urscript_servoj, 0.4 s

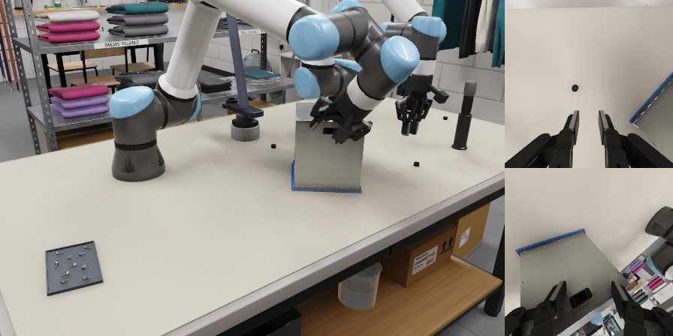R joints 14 29 78 66 76 -120, 499 -111 178, -69 8 -72, -59 -64 49, 64. L joints 5 3 123 128 85 1, 492 229 121, 3 -8 -100, -7 -99 8, 28. Camera 1220 -866 521, -74 54 -39, 59 81 0
servoj([0.2438, 0.5058, 1.3697, 1.1548, 1.3197, -2.0932]) # right
rq_move(64) # right
servoj([0.0867, 0.0521, 2.1480, 2.2330, 1.4905, 0.0214]) # left
rq_move(171) # left

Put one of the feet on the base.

servoj([0.2437, 0.5062, 1.3690, 1.1539, 1.3198, -2.0932]) # right
servoj([0.0732, 0.2045, 2.1524, 2.3576, 1.5680, 0.0726]) # left
